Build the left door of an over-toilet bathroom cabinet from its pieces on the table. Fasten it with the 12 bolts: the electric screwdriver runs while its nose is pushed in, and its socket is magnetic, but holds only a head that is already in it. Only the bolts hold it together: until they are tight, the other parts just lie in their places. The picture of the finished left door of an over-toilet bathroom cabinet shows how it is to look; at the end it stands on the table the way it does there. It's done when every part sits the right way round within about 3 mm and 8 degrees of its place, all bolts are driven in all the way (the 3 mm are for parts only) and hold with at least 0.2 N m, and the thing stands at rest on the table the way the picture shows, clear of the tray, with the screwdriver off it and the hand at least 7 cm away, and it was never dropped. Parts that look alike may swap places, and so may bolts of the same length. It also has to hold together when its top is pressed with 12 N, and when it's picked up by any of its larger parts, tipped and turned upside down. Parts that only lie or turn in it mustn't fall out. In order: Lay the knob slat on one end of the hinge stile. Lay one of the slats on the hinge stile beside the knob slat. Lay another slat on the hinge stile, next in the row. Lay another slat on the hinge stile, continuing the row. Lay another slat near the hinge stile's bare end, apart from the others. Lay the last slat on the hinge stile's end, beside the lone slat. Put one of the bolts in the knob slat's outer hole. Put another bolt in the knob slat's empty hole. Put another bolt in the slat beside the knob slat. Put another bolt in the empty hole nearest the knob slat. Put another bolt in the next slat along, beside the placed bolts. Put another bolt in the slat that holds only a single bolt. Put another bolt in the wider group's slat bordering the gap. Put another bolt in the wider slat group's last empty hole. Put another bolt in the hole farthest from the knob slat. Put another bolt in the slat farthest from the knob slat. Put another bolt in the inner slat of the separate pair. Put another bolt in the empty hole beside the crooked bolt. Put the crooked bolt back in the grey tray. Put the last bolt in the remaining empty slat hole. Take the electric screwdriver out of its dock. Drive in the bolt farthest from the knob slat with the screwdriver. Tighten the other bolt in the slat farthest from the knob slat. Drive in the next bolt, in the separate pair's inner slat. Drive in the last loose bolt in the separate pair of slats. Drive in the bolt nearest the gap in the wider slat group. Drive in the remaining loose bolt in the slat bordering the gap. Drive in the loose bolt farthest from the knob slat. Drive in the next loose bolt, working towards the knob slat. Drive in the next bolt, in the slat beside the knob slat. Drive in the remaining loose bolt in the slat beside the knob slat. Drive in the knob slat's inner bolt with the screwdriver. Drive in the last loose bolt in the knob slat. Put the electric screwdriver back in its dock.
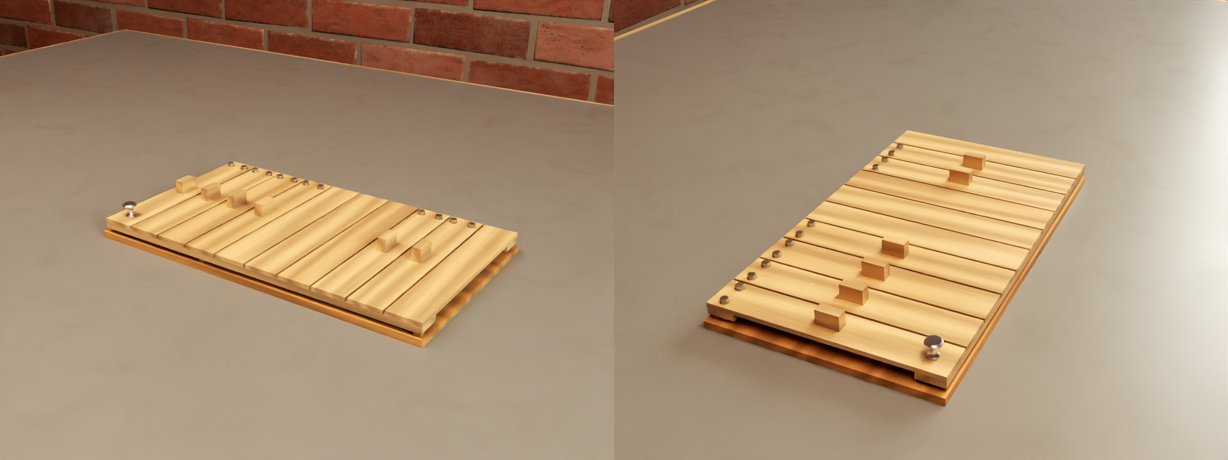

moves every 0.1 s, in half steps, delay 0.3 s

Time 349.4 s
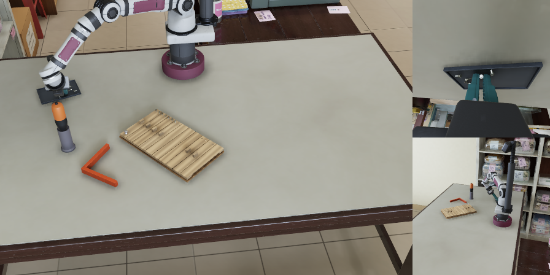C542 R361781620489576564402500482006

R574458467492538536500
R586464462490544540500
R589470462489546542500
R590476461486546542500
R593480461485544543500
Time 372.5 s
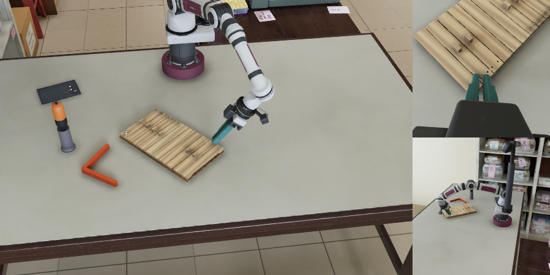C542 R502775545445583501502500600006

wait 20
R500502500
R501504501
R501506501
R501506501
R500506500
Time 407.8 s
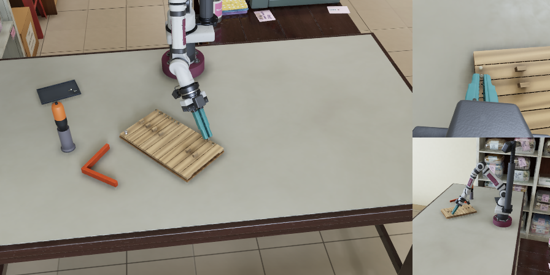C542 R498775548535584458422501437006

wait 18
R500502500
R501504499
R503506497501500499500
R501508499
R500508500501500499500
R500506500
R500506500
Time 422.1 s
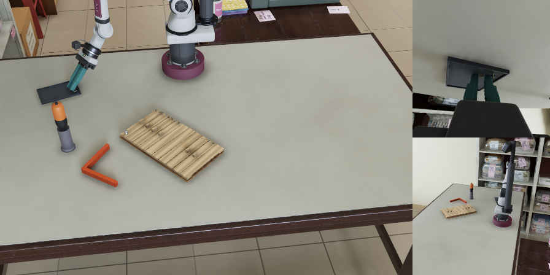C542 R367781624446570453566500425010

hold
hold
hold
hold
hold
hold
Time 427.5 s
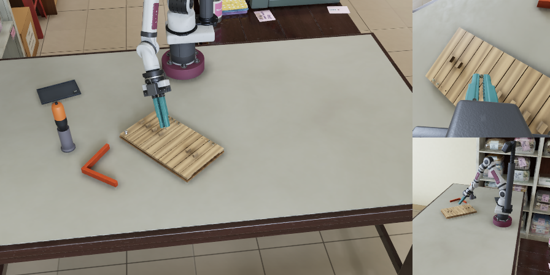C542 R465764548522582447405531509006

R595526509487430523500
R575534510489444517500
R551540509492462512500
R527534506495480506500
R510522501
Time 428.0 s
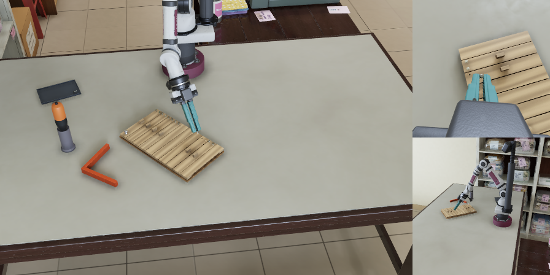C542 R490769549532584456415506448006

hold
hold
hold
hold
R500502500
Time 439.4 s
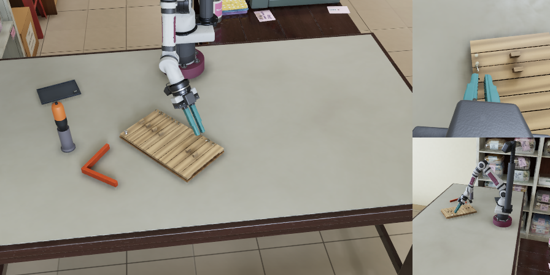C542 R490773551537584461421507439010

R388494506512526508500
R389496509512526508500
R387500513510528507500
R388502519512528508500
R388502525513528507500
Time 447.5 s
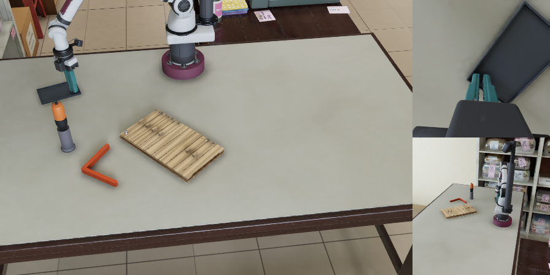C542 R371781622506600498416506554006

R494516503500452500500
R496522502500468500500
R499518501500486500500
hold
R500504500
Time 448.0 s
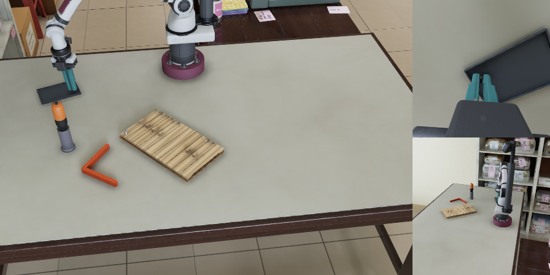C542 R370781622506600501401506512006

R500502500500500500500
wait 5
R500502500500500500514
R500502500500500500504
hold
hold
hold
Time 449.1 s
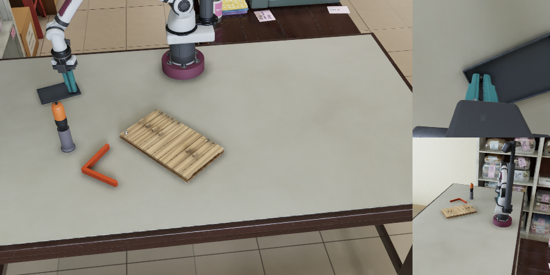C542 R369783623506600501400506508006

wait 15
R500496500
R500490500503500500500
R500480497510500498500
R500474494521500498500
R498478490537498498500
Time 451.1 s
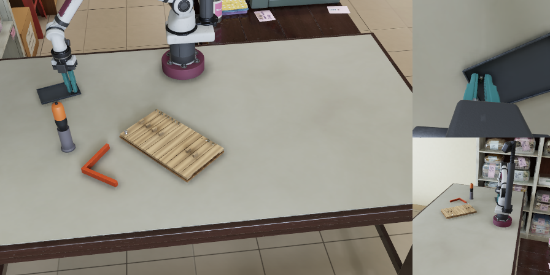C542 R369783623506600501400506508010

R500488489551498498500
R500496489555498499500
R500498489554498501500
R500500489548498501500
R500502492543498501503
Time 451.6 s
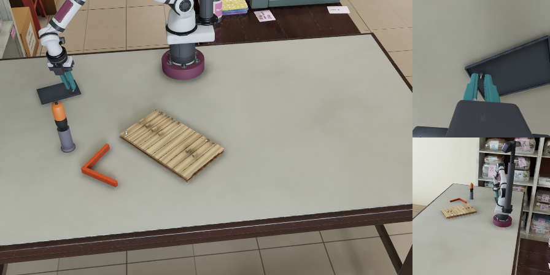C542 R369778621508596526401506508010

R498502493535498500500
R500502494530500500500
R501504496521500501500
R503504497513500501500
R501502499507498501500
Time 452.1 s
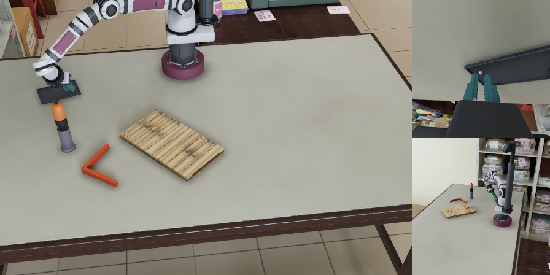C542 R369777618507577563400502508011

hold
hold
hold
hold
hold
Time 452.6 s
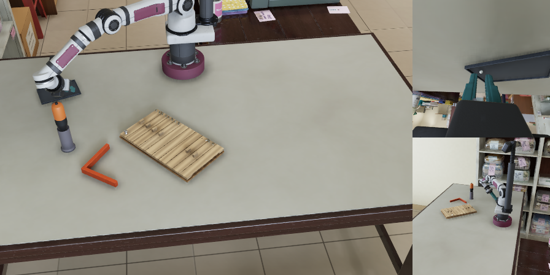C542 R369777618506570572400500508013

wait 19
R499504504500502500500
R499508510499504499500
R501512517499506499500
R501516523500508500500
R502514521500508500500
R502510515500506500500
R500506508
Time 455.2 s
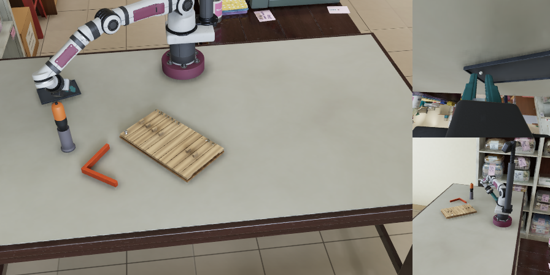C542 R369779620508570571401501511013

R500506503
R501506501
R501504501
R501504501
hold
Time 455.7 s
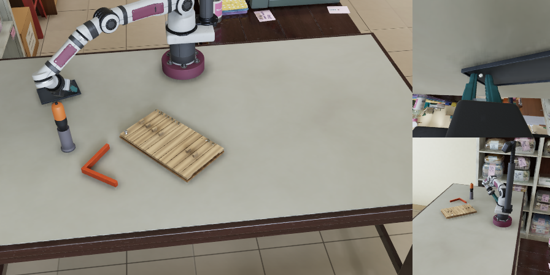C542 R369781623511570571401500515013

R501504501500500500487
hold
hold
hold
hold
hold
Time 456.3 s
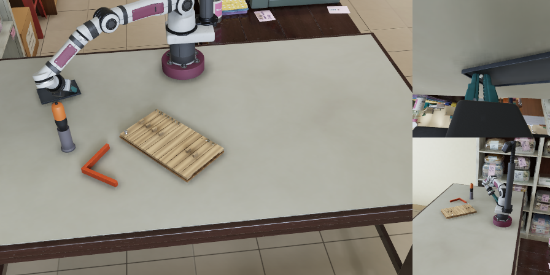C542 R370782623511570571401500515007

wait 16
R499502501
R499498501
R500488497497500500500
R506470484496496502500
R516458465492492503500
R529456439483484504500
R542458419478480504500
R548466409473478503500
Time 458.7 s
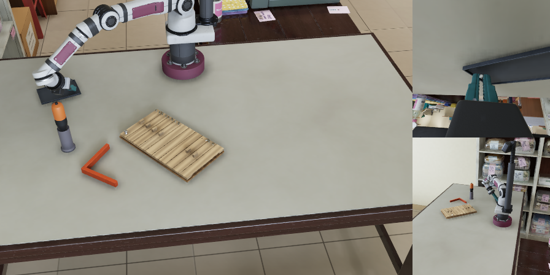C542 R370779622509571570401500514006

R554472406472476501500
R563478408470474500500
R567482412470474500500
R573484415470476497500
R577486416470476494500
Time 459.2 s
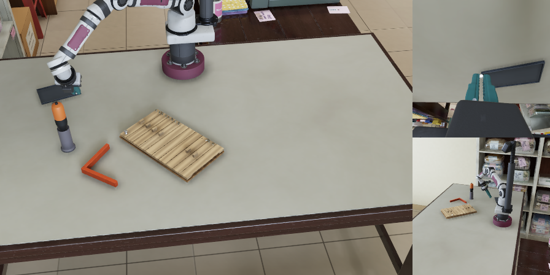C542 R381769601494584554400497495006

R583488421469474493500
R587492426470474491500
R592494430470474489500
R593494434471474487500
R596494439472472486500
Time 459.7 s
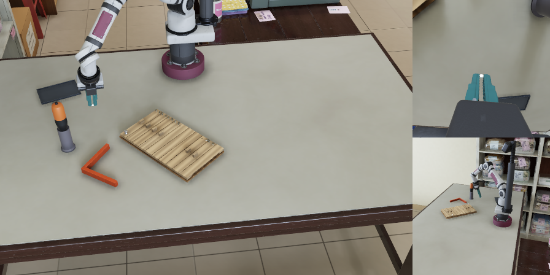C542 R400765578486595528404494472006

R602496445472472483500
R607500452474474481500
R607502457475474480500
R610502463474472478500
R612502470475472477500
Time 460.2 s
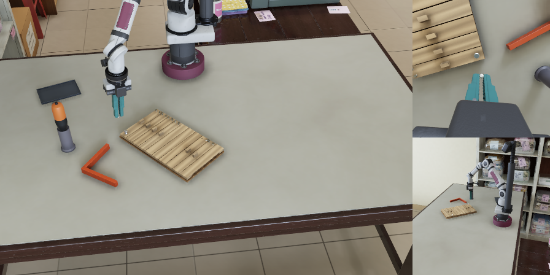C542 R426763561492600500413493451006

R614504477479472475500
R615506481480472474500
R617510488482472472500
R616514495482472472500
R615522499483474471500
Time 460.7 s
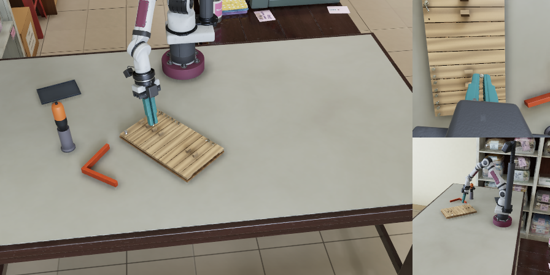C542 R456764552513597479426495433006

R605530504486476474500
R577536505491482481500
R544538505494488486500
R520530502
R506518500
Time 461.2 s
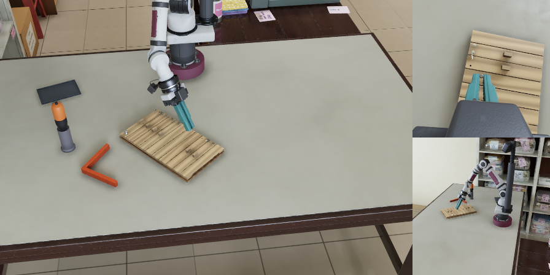C542 R486769551540587472444499417006

hold
hold
hold
hold
hold
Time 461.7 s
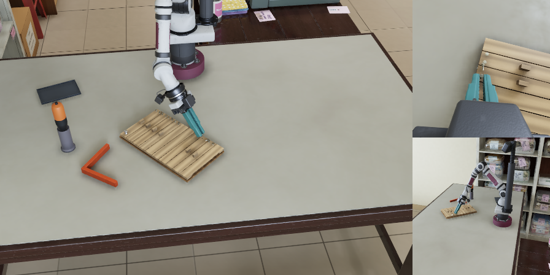C542 R492776552547584472448500415006

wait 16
R499502501504500498500
R499506501506500497500
R500506503506500497500
R500506503506500497500
R500506500
R501504499
R503502500
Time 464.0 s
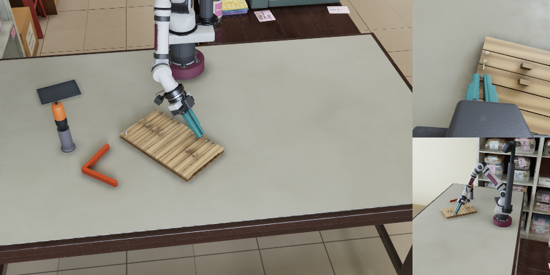C542 R492776552548584475448504415006

hold
R501502499
hold
R500502500
hold
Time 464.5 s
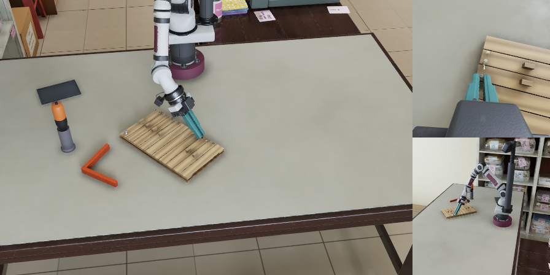C542 R492777552549584476448506415006

hold
hold
hold
hold
hold
hold
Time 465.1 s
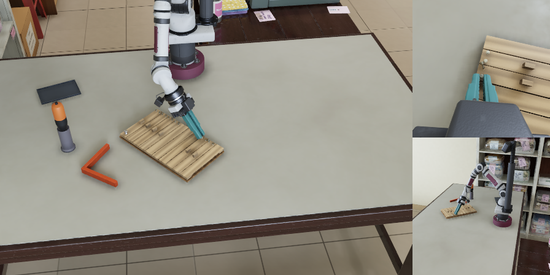C542 R492778552549584476448506415006

hold
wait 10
R500500500500500500515
R500500500500500500504
hold
hold
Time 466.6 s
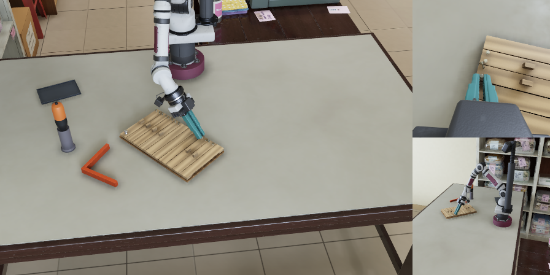C542 R492778552549584476448506415006

hold
hold
hold
hold
hold
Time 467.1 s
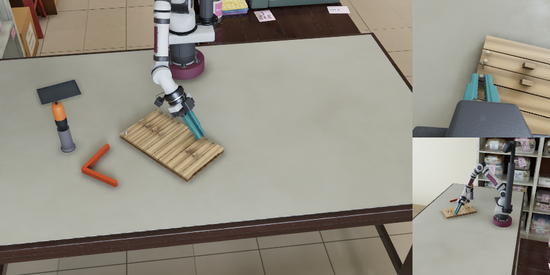C542 R492778552549584476448506415010

hold
hold
hold
hold
hold
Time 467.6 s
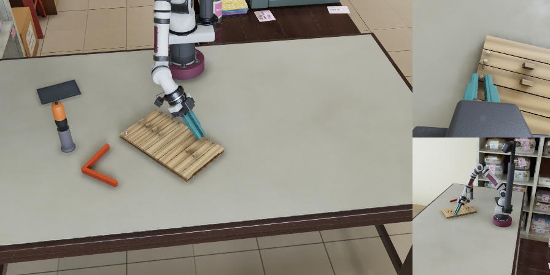C542 R492778552549584476448506415010

hold
hold
hold
hold
hold
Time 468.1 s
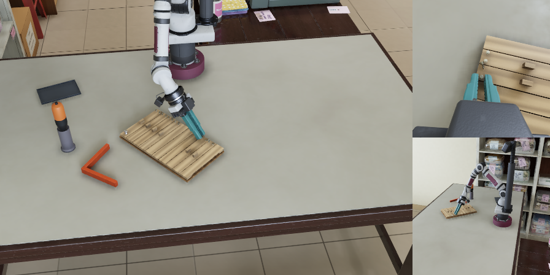C542 R492778552549584476448506415010

hold
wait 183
R499496501
R496492502
R493484502502498504500
R492474503503496511500
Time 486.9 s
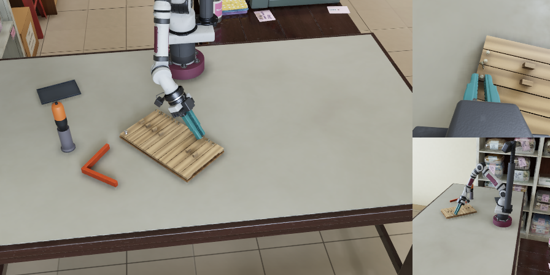C542 R492778552549584476448506415010

R500474503508494518500
R508482497510492525500
R512488492510490528500
R514490491511490529500
R515490492513490528500
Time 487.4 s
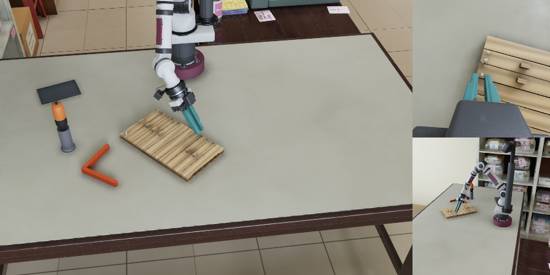C542 R491773553541589481450504413010

R514492491511490529503
R517494491514490532500
R518494489514490535500
R514494491510492528500
R508496494506494517500
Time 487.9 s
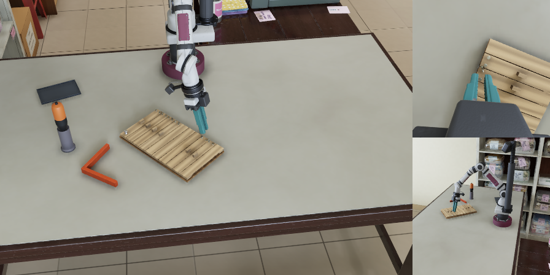C542 R495770550516598493459501409010

R503498497503498508500
hold
hold
hold
hold
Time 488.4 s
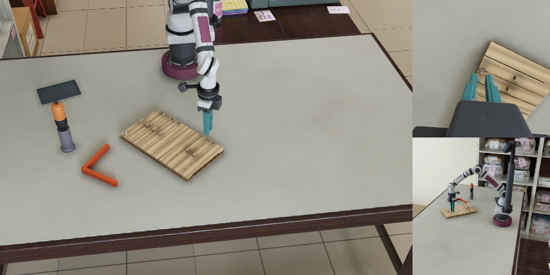C542 R498769548499600501463500407013

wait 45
R499504501
R497508503
R493516505
R490522505
R493526505
R497526503
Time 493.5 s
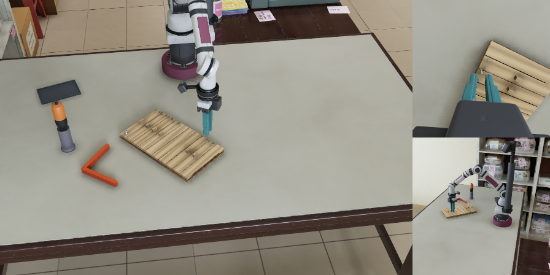C542 R497770549499600501463500407013

R497520500
R497514500
R500510500
R500508500
R500508500
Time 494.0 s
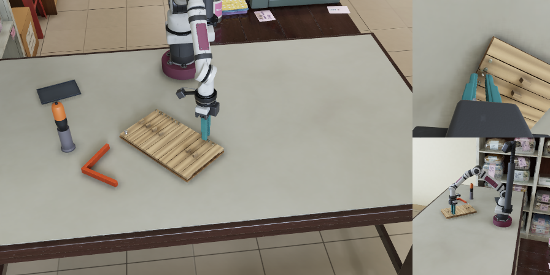C542 R496776550499600501463500407013

R500510500
R500510500
R500508500
hold
hold
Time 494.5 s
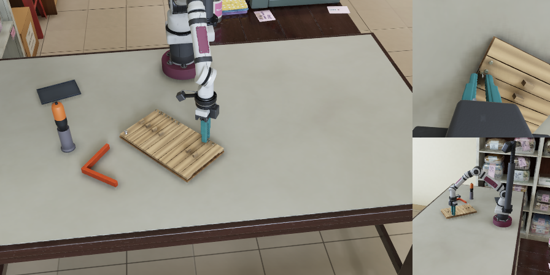C542 R496779550499600501463500407013

R500502500500498500487
hold
hold
hold
hold
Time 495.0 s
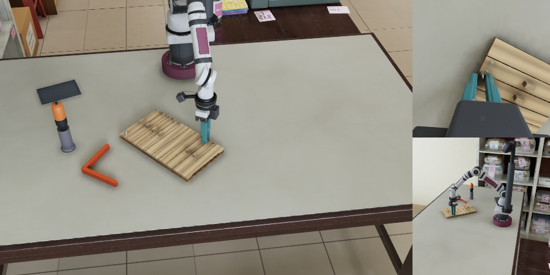C542 R496779550499600501464500407013

hold
hold
hold
hold
hold
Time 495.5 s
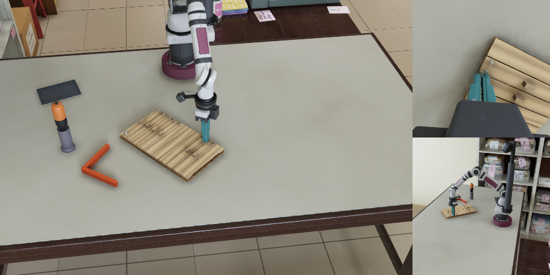C542 R496779550499600501464500407002

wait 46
R500500500
R500496500
R497488500
R490472499500502500500
R474460495
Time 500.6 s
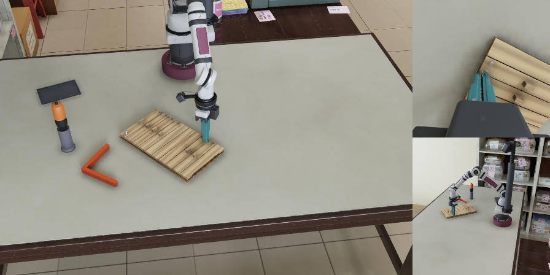C542 R496779550499600501464500407002

R444460492
R418466492500504500500
R402474494
R397482497501504501500
R395488502501504501500
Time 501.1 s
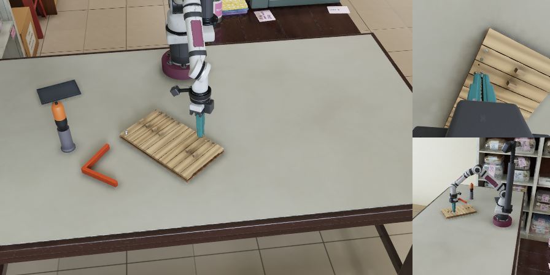C542 R490772549499600501463500407002

R397490506500506503500
R397492511
R396494516500504503500
R398496523501504501500
R398496528501504501500
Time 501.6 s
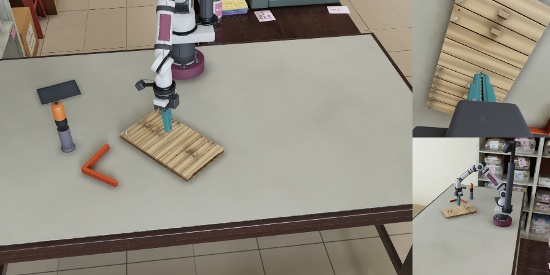C542 R463767548500600501459501409002

R399498533500504503500
R400500538500506503500
R401502542
R403502547501504501500
R407504551501504501500
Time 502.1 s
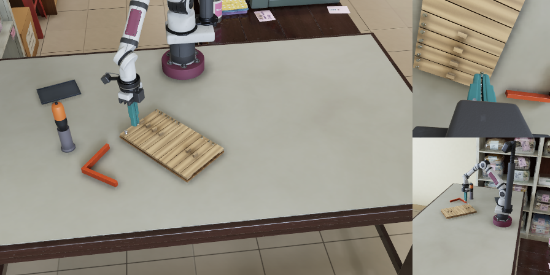C542 R436766555500600501456501410002

R412504555501504501500
R415506560500506503500
R416508564
R418508569503504503500
R422510573503504503500
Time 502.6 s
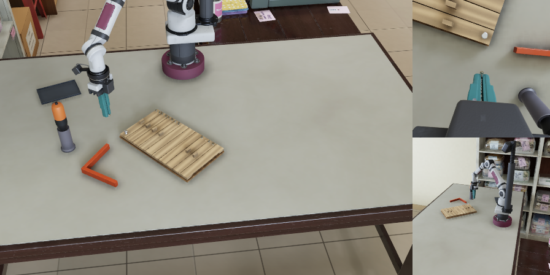C542 R411766568501600501452501412002

R427512577501504501500
R431514581501504501500
R437514583501504501500
R443516586501506501500
R446520589
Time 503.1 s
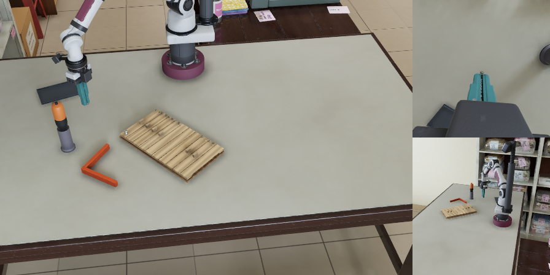C542 R389768586500600501449501414002

R449524589501504501500
R454530588501504501500
R460534582503504503500
R473540562
R484540535501502501500
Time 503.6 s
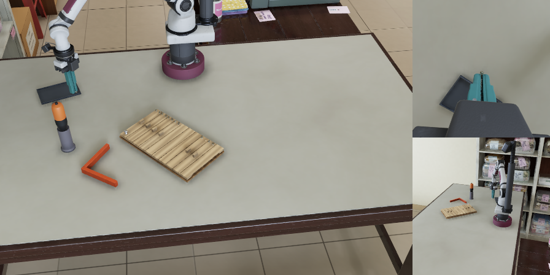C542 R374773609500600500445500416002

R494530516
R497516506
R499508501
hold
hold
